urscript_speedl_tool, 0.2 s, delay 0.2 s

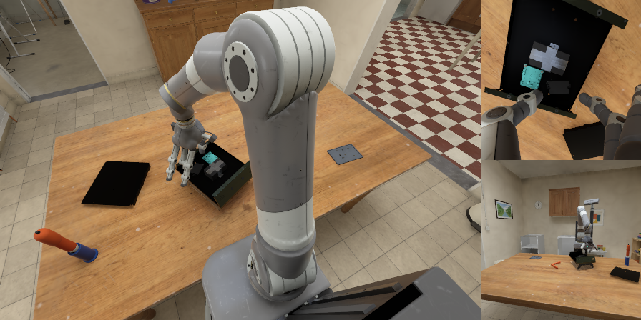R -173 602 485, 0 100 -1, -40 -1 -92, 65, tips 0 -45 176, 30 125 157, 0 43 178, -30 125 157. Base. Camera 774, 0 79 62, 100 0 0

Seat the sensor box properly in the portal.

speedl(in_tool([-0.002, -0.002, 0.090, 0.00, 0.00, 0.00]), a=5)
rq_move(145)
set_thumb([0.000, 0.000, 0.000])
set_index([0.000, 0.000, 0.000])
set_middle([0.000, 0.000, 0.000])
set_ring([0.000, 0.000, 0.000])
set_base([0.000, 0.000, 0.00])
